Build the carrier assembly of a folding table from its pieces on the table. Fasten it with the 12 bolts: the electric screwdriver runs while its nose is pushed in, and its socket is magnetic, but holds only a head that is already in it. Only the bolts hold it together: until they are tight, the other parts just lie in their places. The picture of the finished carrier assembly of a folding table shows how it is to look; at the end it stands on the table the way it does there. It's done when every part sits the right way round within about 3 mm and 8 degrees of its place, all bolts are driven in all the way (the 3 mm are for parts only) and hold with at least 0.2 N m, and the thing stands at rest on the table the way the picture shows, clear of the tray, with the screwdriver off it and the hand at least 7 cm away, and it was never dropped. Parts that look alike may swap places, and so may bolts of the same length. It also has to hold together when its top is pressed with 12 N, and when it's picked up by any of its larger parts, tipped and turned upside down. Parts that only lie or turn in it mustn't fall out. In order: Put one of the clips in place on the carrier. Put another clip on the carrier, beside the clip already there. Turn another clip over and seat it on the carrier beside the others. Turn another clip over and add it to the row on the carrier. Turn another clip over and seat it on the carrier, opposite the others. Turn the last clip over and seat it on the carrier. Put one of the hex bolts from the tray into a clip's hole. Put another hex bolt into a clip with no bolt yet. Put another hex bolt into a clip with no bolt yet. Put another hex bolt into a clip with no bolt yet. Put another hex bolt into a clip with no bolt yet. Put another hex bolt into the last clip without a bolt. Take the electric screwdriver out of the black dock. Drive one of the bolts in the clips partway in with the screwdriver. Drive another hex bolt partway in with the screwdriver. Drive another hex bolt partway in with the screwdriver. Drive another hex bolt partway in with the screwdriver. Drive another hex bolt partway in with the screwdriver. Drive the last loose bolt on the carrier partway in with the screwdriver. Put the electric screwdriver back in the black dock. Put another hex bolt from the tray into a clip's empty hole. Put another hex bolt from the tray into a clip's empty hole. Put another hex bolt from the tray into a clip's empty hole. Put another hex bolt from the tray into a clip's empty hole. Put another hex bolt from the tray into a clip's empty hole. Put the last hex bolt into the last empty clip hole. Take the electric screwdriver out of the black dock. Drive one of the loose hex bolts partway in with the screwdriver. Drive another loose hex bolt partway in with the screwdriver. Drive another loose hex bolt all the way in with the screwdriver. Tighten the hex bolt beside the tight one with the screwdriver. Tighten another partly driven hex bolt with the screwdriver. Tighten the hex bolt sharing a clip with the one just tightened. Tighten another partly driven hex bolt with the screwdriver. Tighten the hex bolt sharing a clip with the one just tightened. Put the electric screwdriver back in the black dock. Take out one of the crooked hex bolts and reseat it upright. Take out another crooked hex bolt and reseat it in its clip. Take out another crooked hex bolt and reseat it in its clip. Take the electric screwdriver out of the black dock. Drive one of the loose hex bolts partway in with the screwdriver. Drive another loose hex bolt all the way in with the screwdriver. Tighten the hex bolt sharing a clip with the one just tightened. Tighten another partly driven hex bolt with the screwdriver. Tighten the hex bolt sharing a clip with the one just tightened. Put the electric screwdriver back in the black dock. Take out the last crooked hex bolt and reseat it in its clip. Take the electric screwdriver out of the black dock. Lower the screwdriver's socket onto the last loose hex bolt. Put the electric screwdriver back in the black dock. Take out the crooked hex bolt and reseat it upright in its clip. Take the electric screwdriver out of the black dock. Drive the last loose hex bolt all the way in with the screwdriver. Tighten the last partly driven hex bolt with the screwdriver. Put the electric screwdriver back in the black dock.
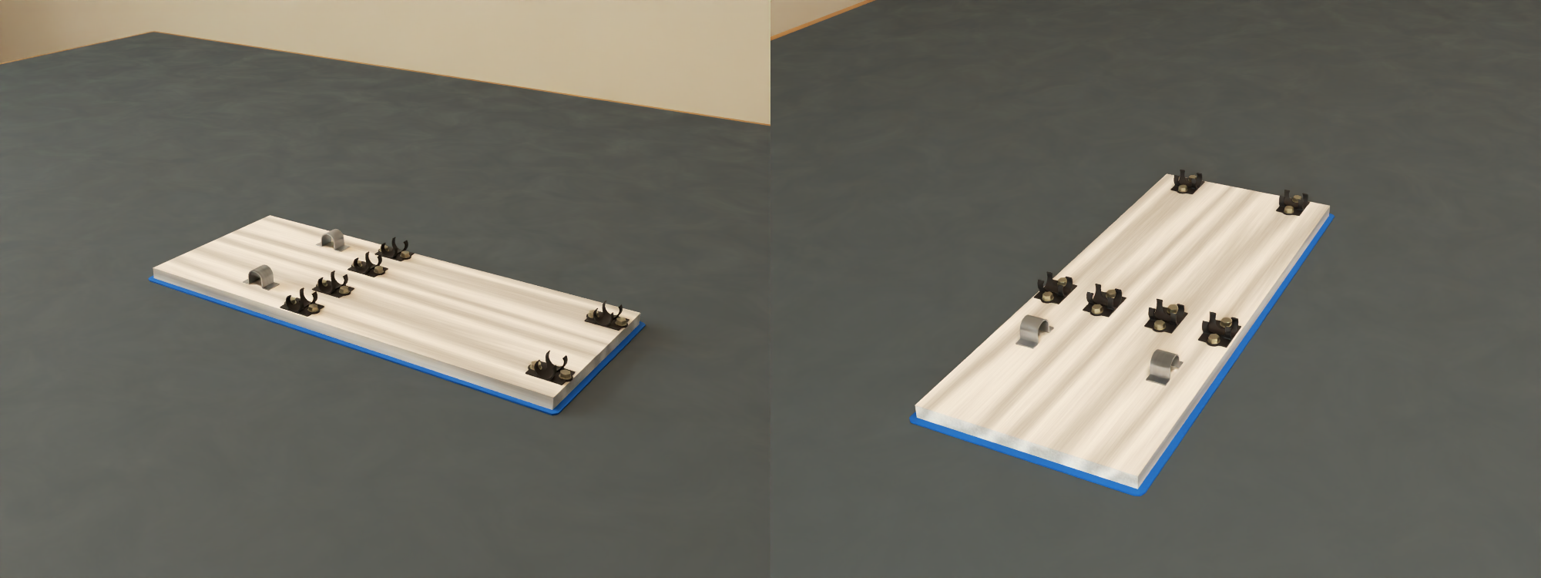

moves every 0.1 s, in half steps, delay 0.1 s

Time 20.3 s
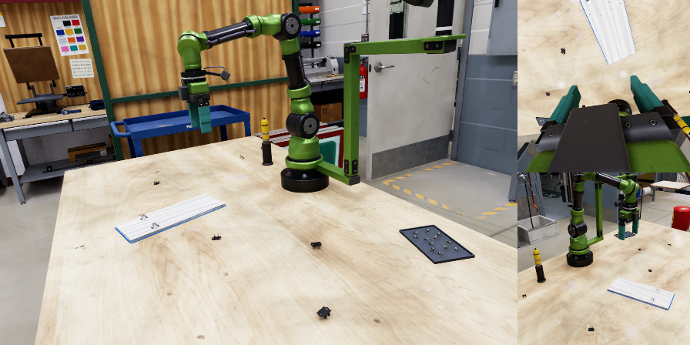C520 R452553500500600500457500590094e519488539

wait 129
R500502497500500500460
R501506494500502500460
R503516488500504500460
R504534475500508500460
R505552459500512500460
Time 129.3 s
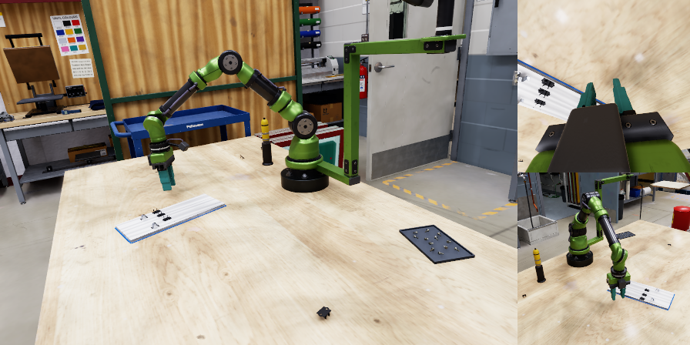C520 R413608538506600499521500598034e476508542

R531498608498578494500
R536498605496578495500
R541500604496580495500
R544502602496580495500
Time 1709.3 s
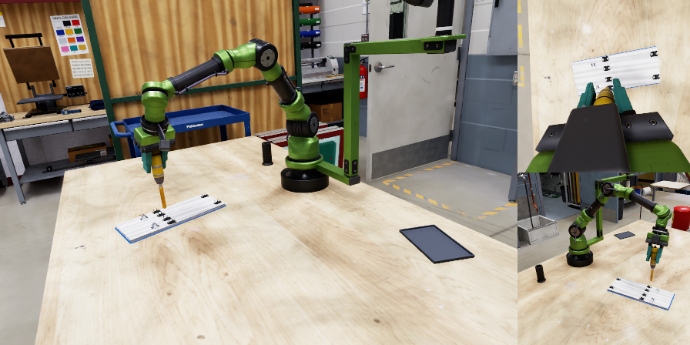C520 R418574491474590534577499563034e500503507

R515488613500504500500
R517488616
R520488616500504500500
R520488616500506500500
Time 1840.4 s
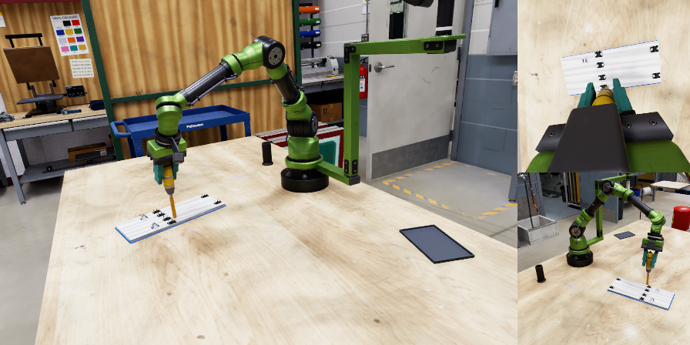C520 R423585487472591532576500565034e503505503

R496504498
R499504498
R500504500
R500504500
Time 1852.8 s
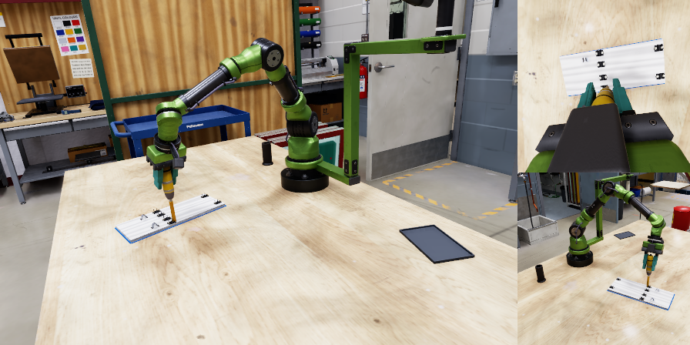C520 R423588487472591532575500566033e502506502

R501500502
R501500502
hold
hold
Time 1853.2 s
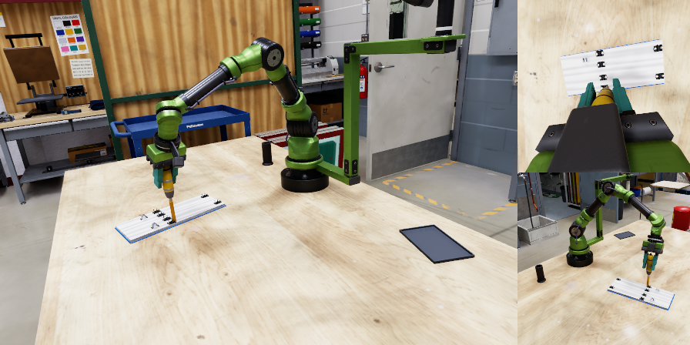C520 R423587487472591532575500566033e503505502

hold
hold
hold
hold
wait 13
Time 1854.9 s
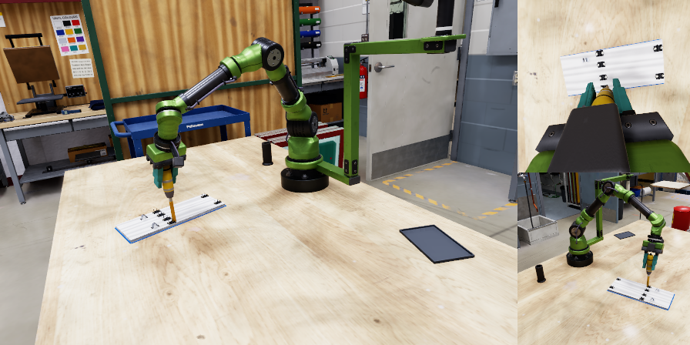C520 R423587487472591532575500566033e503505502

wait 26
R501502502500500500500
R504502505498500504500
R509504509493500507500
R513504511491500511500
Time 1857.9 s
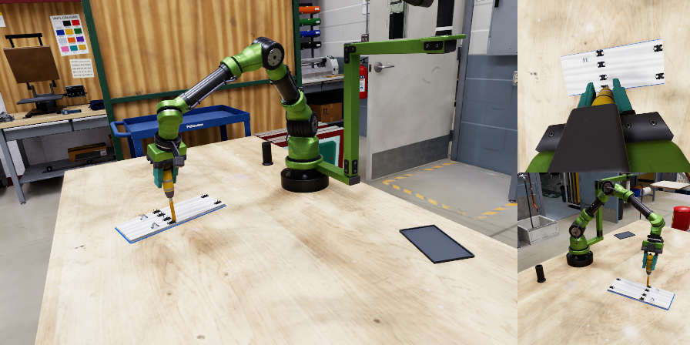C520 R423587487470591530575503566033e504504504

R515504514489500515500
R516504515487500517500
R516504515487500517500
R518506514489502515500
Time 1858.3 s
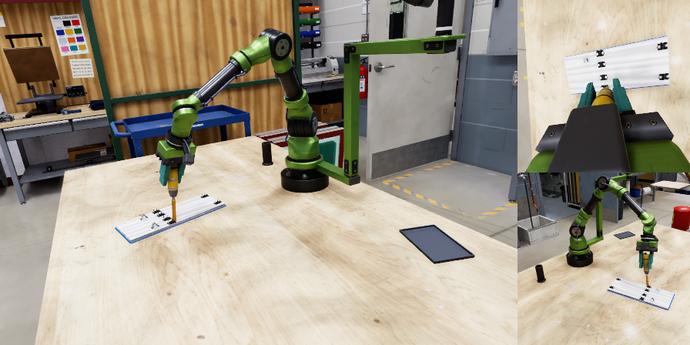C520 R427588490460589521574518565033e511498509

R516506515487502517500
R516508515486500515500
R516508515488500514500
R514508512489502513500
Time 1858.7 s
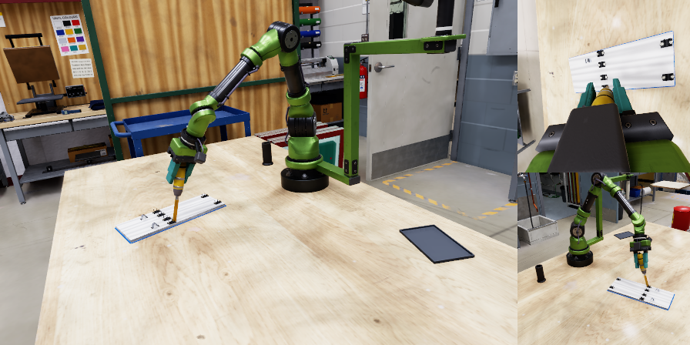C520 R430589493449585512571533562033e517494514

R510508510493502510500
R507506507495500506500
hold
R501498502
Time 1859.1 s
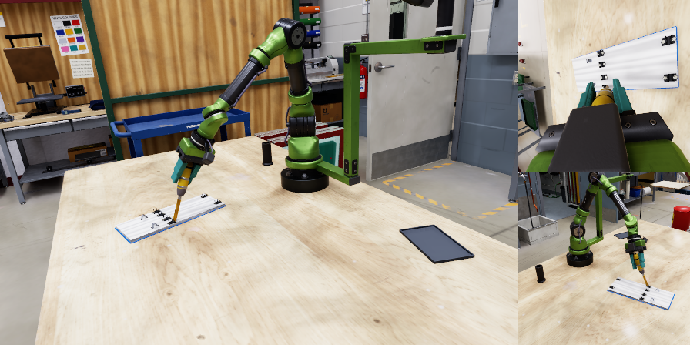C520 R432590495443582507568543560033e520493515

R500492500
R500484500
R500478500
R500480500
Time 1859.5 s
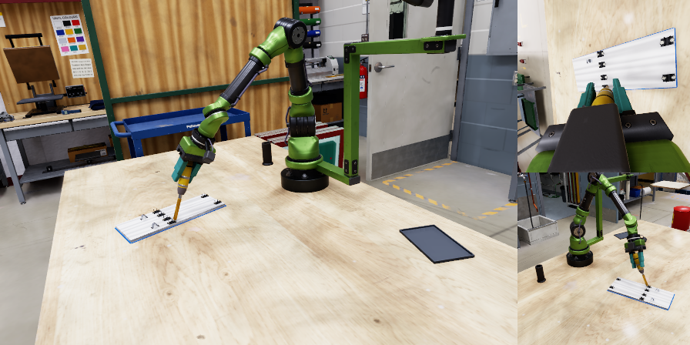C520 R432588495443582508569542560033e521493517

R499486498
hold
hold
hold
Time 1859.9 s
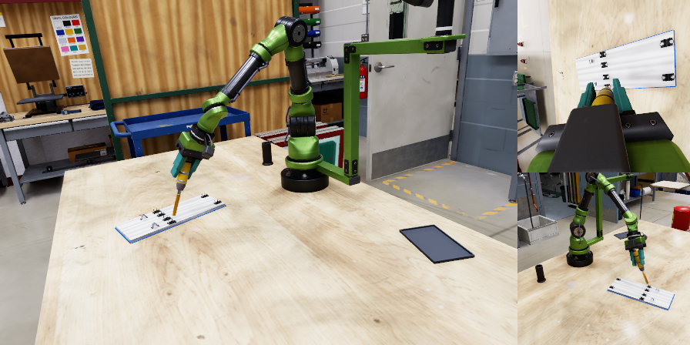C520 R432585495443582508568542560033e521492518

hold
Re507502490
hold
hold
hold
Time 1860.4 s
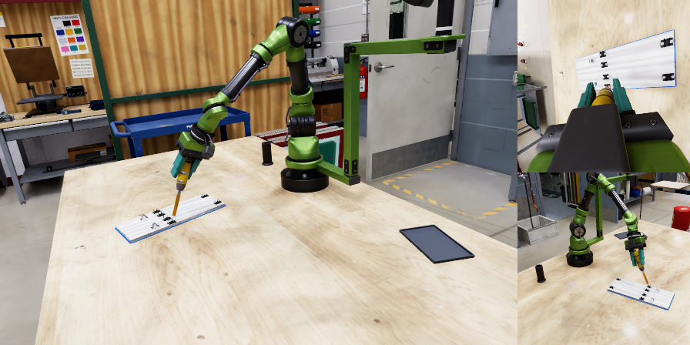C520 R432585495443582508568542560033e522493517

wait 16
R500496500
R500490500
R501480502e500492520
R501468504e499488536
R499464513
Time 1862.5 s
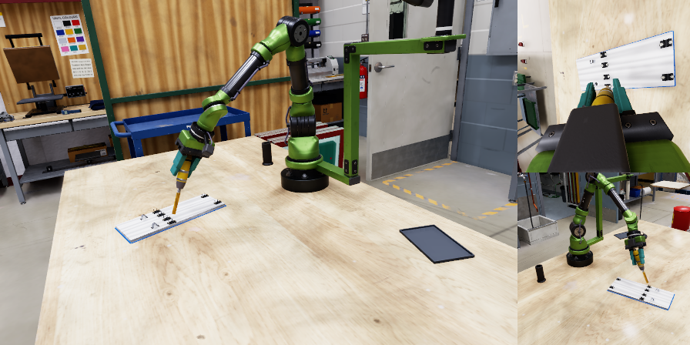C520 R432583495443582508568541560033e522491521

R501470529502500499500e498486551
R503478552502500496500
R503482579504502495500
R507484599503502493500
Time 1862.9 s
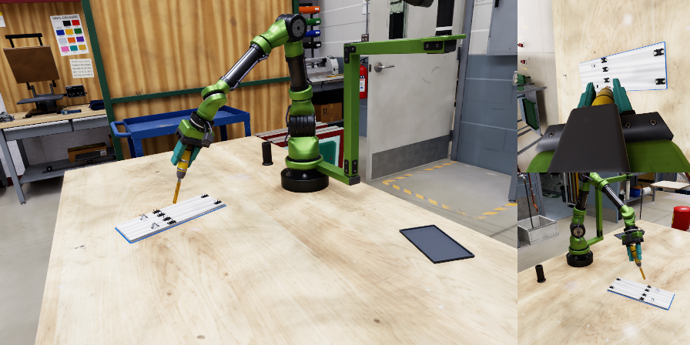C520 R433577504445583509569540560033e522488533

R509484607504504492500
R511486611504504492500
R514486611504504492500
R515488610504506492500
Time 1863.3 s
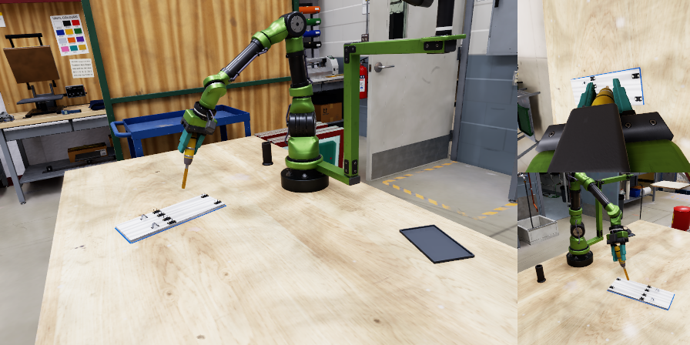C520 R435574527450586512573534560033e526487551

R517486606504508492500
R521486604503510490500
R523486600503510490500
R528486596505512489500
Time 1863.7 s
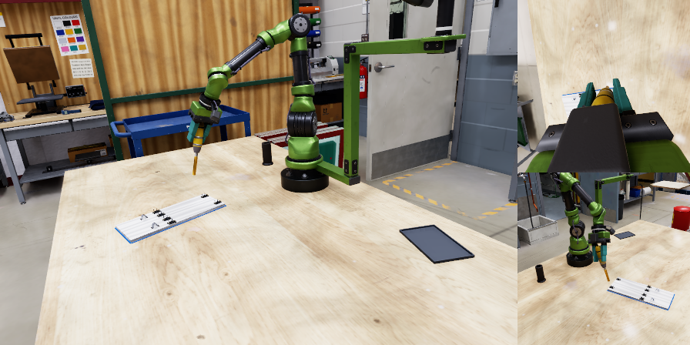C520 R439571549456588517578528556033e532490564

R531486594505514489500
R534486589503516490500
R539486585503518490500
R543486583503522490500
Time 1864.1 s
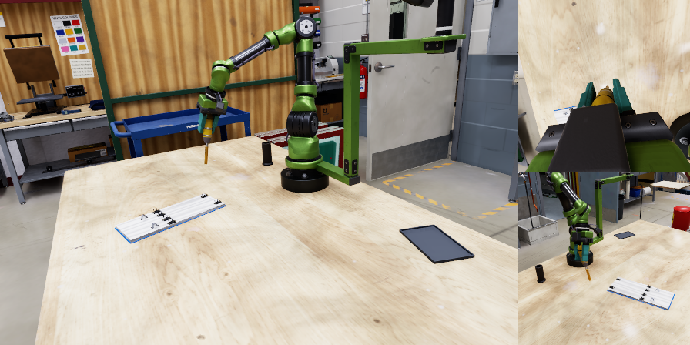C520 R446568569465591523585521548033e540492570

R547486579504524492500
R552486576504524492500
R556486573505526489500e530506501
R559486571505528489500
